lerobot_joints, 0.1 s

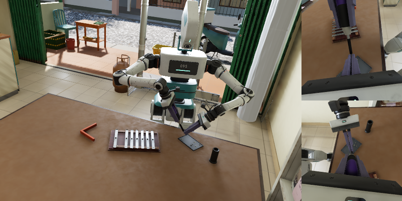R joints 76 39 -73 104 -85 72 -6, 449 -35 941, 1 51 -86, 93 -31 -18, 30. L joints 59 44 -75 99 -81 53 -49, 450 36 842, 0 -70 -72, -100 0 0, 2. Torso joints 345. Base. Camera 1704 -251 1703, -89 3 -46, -2 100 9
{"right_j1.pos": 76.1, "right_j2.pos": 39.0, "right_j3.pos": -73.5, "right_j4.pos": 104.4, "right_j5.pos": -84.9, "right_j6.pos": 72.3, "right_j7.pos": -6.4, "right_grip.pos": 24, "left_j1.pos": 59.1, "left_j2.pos": 44.1, "left_j3.pos": -74.9, "left_j4.pos": 99.2, "left_j5.pos": -80.6, "left_j6.pos": 53.4, "left_j7.pos": -49.2, "left_grip.pos": 2, "t1.pos": 345.4, "forward.pos": 0.0, "left.pos": 0.0, "turn_left.pos": 0.0}

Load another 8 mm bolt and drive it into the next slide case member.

{"right_j1.pos": 76.4, "right_j2.pos": 38.1, "right_j3.pos": -73.6, "right_j4.pos": 103.5, "right_j5.pos": -84.9, "right_j6.pos": 73.1, "right_j7.pos": -8.5, "right_grip.pos": 16, "left_j1.pos": 59.1, "left_j2.pos": 44.2, "left_j3.pos": -74.8, "left_j4.pos": 99.3, "left_j5.pos": -80.5, "left_j6.pos": 53.3, "left_j7.pos": -49.2, "left_grip.pos": 3, "t1.pos": 345.5, "forward.pos": 0.0, "left.pos": 0.0, "turn_left.pos": 0.0}
